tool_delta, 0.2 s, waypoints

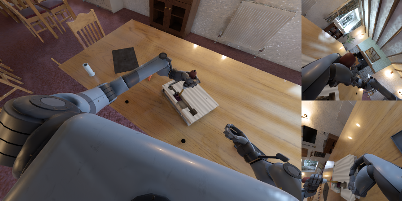R 377 525 124, -75 -1 67, 55 57 62, 0, tips 18 39 107, 24 50 109, 6 43 72, -13 41 64. L 230 431 304, 33 -6 -94, -94 -10 -32, 0, tips 38 -59 104, 24 -37 71, 6 -36 70, -12 -32 65. Base. Head 21 62. Camera 647, 0 88 47, 100 0 0

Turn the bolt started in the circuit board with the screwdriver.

R500500500t500500500i500500500m500500499r500500500 L501498501500499498500t498495498i499493485m502490486r500488489
